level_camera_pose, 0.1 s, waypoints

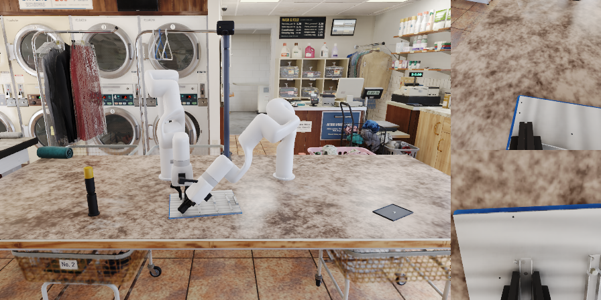R -203 593 1339, 0 100 0, 99 0 11, 11. L -179 588 1188, -68 70 -24, -32 1 95, 0. Camera 627, 0 27 96, 100 0 0
R449648585500600500599500511011 L455647547432570476468501595000

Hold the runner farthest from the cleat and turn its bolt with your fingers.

R449648585500600500599500511000 L455648547433571477467500595000
